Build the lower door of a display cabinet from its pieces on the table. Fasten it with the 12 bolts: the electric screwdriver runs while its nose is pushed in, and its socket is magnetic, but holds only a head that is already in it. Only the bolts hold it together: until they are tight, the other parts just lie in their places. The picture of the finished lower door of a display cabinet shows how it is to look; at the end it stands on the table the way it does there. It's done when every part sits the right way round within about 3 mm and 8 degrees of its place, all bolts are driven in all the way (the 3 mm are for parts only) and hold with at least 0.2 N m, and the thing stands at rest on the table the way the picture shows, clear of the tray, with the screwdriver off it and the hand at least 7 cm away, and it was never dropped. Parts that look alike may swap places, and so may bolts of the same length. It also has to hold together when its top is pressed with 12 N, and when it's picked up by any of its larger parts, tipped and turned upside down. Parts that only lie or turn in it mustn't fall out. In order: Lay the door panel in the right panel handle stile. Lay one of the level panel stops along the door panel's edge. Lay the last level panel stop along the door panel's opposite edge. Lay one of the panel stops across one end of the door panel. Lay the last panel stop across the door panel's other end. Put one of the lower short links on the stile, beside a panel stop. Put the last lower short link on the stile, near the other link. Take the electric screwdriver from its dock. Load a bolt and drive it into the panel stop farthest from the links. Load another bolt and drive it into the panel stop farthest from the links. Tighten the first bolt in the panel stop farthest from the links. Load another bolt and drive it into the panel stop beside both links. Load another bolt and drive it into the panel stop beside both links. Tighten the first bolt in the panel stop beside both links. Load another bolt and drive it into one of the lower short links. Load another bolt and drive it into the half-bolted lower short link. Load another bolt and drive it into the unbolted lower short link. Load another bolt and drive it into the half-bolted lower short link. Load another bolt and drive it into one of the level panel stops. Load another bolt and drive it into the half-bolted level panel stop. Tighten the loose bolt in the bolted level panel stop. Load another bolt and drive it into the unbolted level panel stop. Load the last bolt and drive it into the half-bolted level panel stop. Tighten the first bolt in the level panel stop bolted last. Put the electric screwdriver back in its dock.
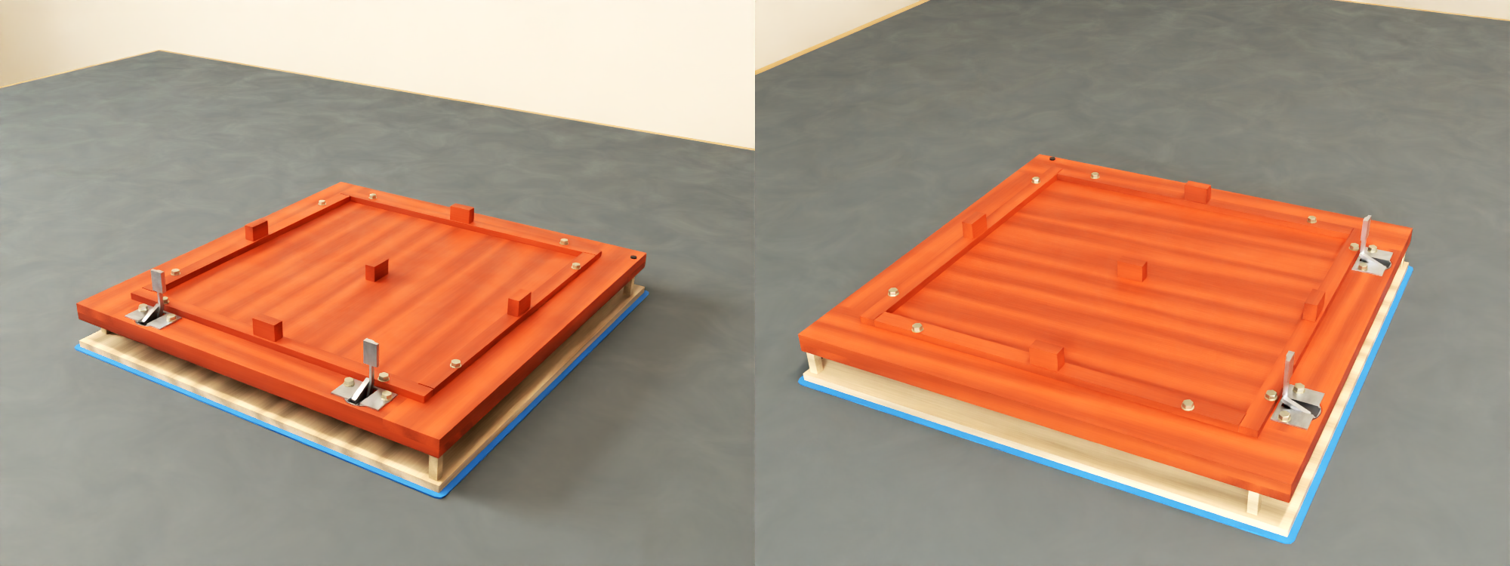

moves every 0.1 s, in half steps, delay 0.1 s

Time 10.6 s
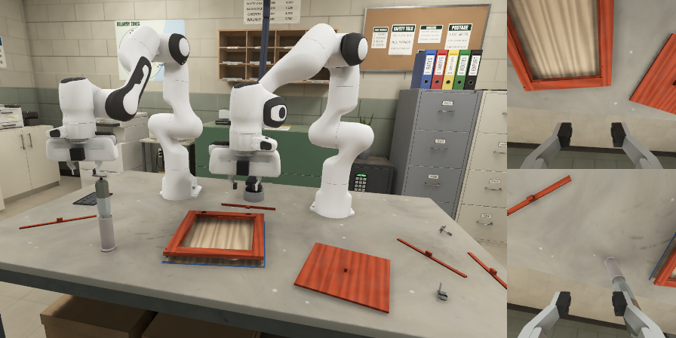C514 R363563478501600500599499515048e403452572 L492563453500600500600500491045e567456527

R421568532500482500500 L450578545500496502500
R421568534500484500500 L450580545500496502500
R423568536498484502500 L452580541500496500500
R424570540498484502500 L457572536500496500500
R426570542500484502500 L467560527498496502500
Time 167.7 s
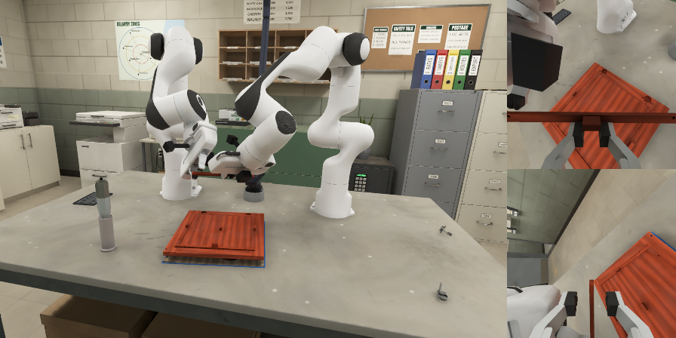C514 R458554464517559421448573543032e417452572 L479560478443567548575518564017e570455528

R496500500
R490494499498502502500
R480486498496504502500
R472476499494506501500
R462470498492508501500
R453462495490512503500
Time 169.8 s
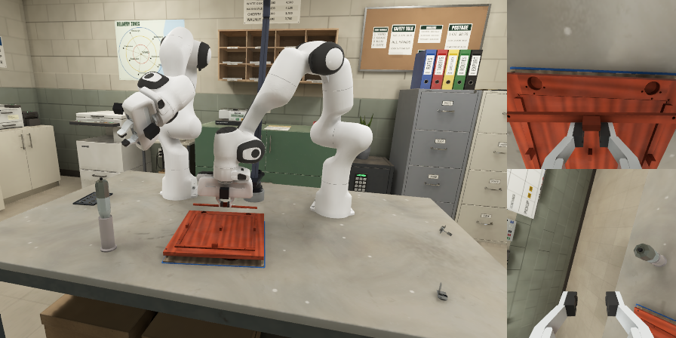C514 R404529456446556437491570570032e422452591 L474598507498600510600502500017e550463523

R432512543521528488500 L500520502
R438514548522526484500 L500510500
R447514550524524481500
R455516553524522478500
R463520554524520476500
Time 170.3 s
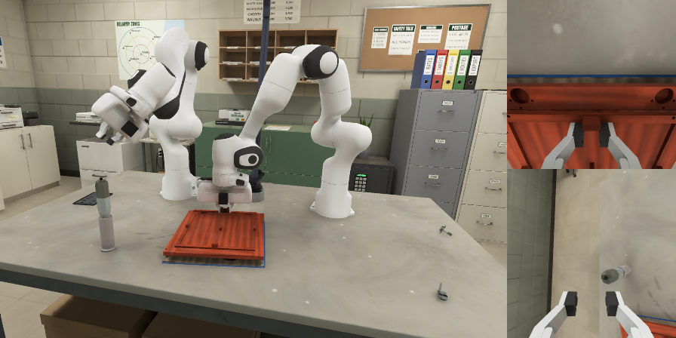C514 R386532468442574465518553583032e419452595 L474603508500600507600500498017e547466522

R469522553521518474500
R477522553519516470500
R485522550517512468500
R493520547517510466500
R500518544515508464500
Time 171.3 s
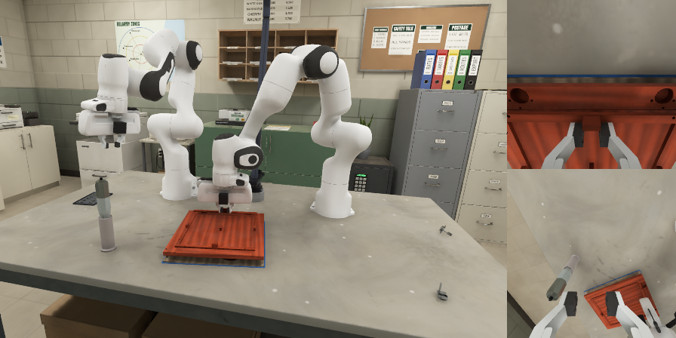C514 R381541492491600499551505586032e410454604 L474603508500600507600500498017e547466522

R505502508501500490500
R502500502
hold
hold
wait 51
L500504504
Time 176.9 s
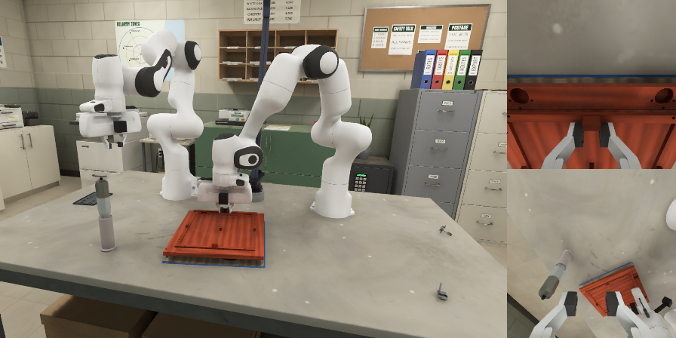C514 R382542494500600500552500585032e409454606 L474603508500600507600500498017e547466522

L501508506500498500500
L501510506
L500508502
L500506500
hold
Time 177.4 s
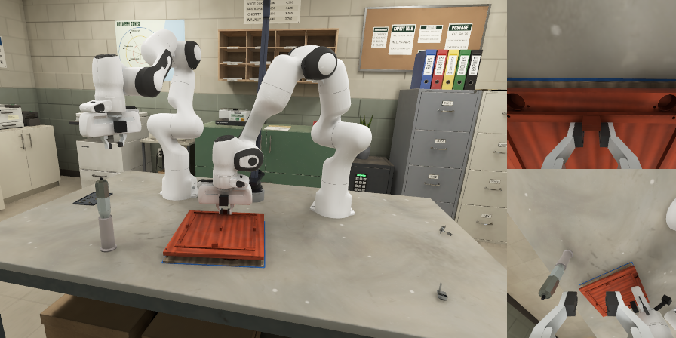C514 R382542494500600500552500585032e409454606 L474605509500600507600500499017e546467522

L498500498
L498500498
L500502498
L500504498
hold
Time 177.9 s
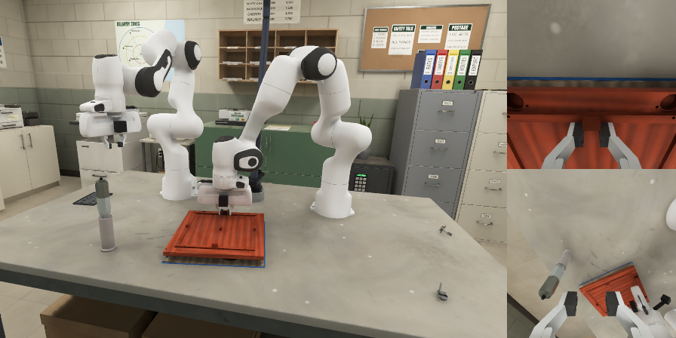C514 R382542494500600500552500585032e409454606 L474605508500600507600500499017e545467521

L502504500
hold
L500504500
hold
L500502500
hold
L500504500
hold
L498504500
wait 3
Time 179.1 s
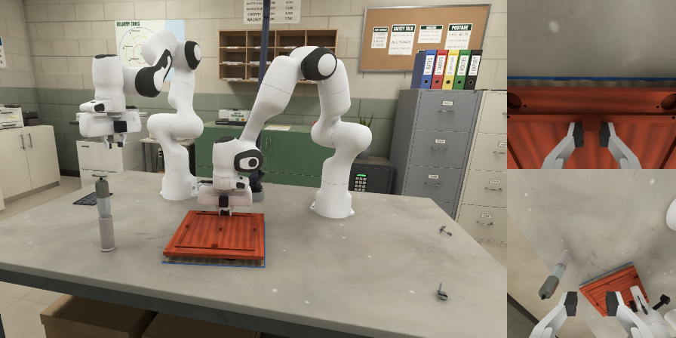C514 R382542494500600500552500585032e409454606 L474606508500600508600500499017e545467521

hold
hold
hold
L498504500500500500500
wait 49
L500504500500500500515
L500504500500500500510
hold
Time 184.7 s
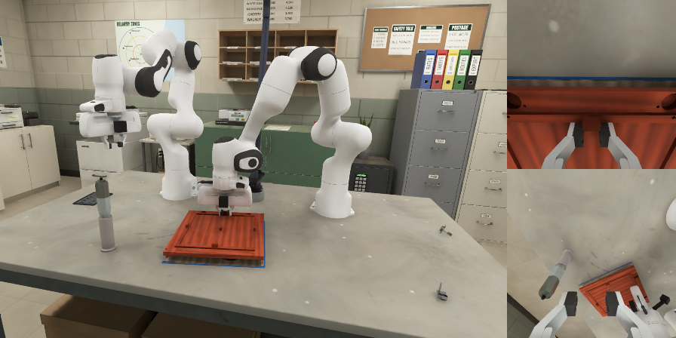C514 R382542494500600500552500585032e409454606 L474606508500600508600500499017e545467521

hold
hold
L500498502
L500490500
L502480498
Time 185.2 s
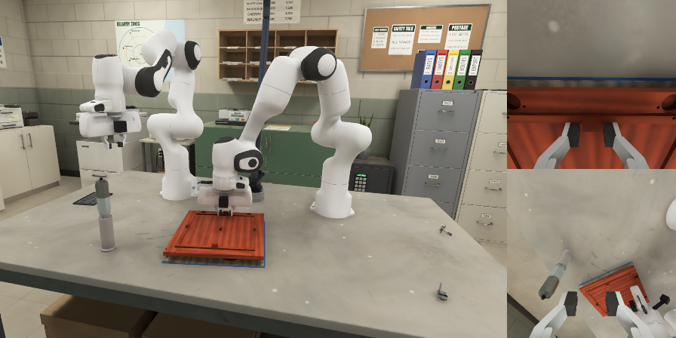C514 R382542494500600500552500585032e409454606 L474606508500600508600500499027e545467521

L505470491500500500507
L516466478
L528466463
L545472445500502500500
L555478430
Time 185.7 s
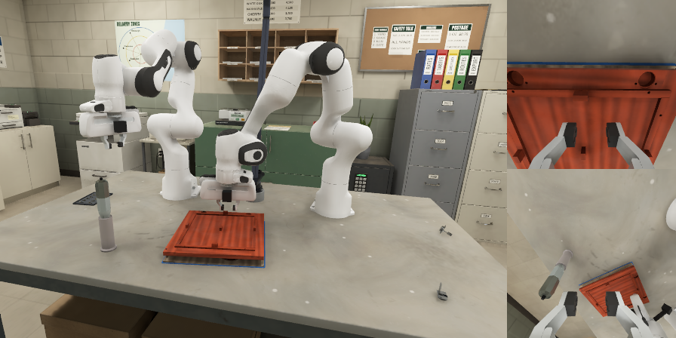C514 R382542494500600500552500585032e409454606 L479598502500600508600500498034e551463523

L568484421498502500500
L572488420
L579490426500502498500
L581488430500502498500
L586488433498502498500
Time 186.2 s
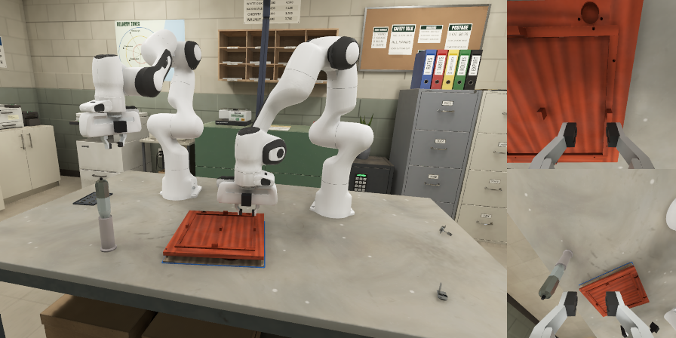C514 R382542494500600500552500585032e409454606 L498594482500600507600501496034e561459523

L588488437
L593490443498502500500
L595492446
L598492452
L602492458500502498500
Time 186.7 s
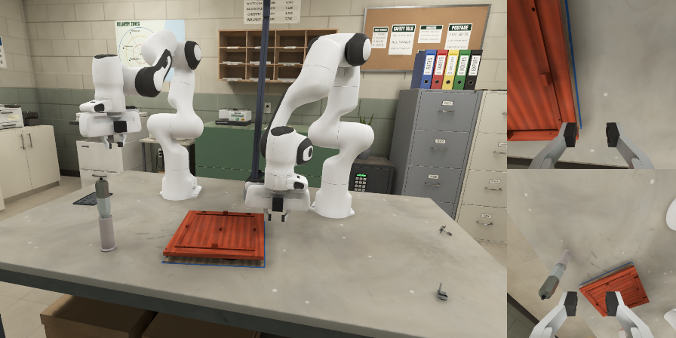C514 R382542494500600500552500585032e409454606 L522592467499600506600501494034e570456525

L603492462
L603494466498502498500
L603496470
L606496473498502498500
L606496479
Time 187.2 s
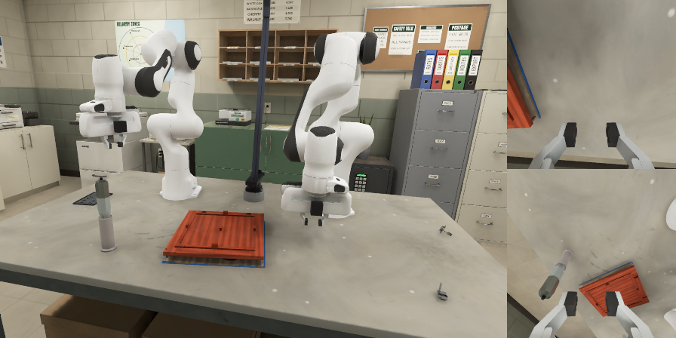C514 R382542494500600500552500585032e409454606 L550590458500600505600501491034e577454528

L607496485
L607498489498502500500
L608500493
L608500497
L611498501500500498500
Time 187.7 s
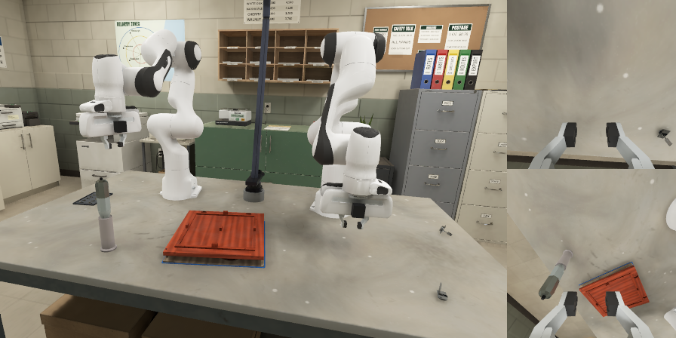C514 R382542494500600500552500585032e409454606 L578589455499600504599502489034e584453530

L611498505498502498500
L609500509498502498500
L608502513
L606502518500502498500
L607504522
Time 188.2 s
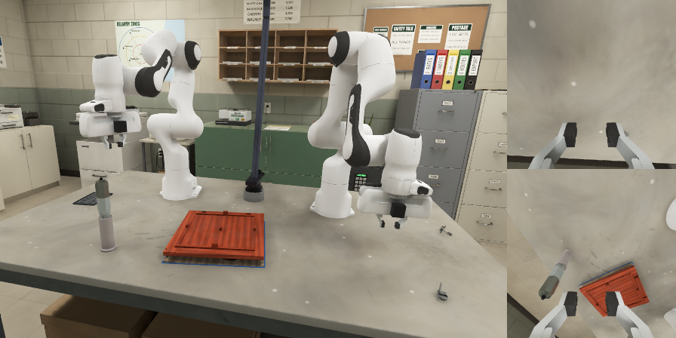C514 R382542494500600500552500585032e409454606 L607589457499600503599501487034e590453531

L607504525498502498500
L606504532
L602504538
L601504542500500498500
L601504546500502498500
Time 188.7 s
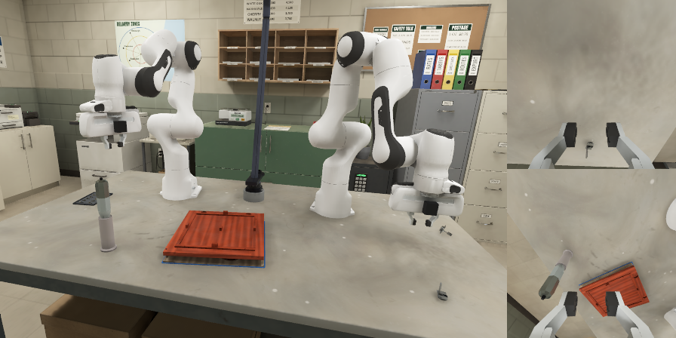C514 R382542494500600500552500585032e409454606 L635590466499600502599501485034e596453531

L598504551
L594504555500502498500
L591504561
L589504565498502500500
L585506570
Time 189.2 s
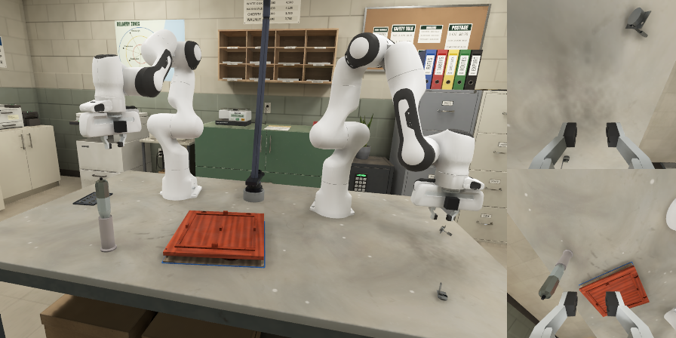C514 R382542494500600500552500585032e409454606 L660591481500600501598501482034e602455530

L582506574500500498500
L571504571500500498500
L561504566500502498500
L543506552
L530504535
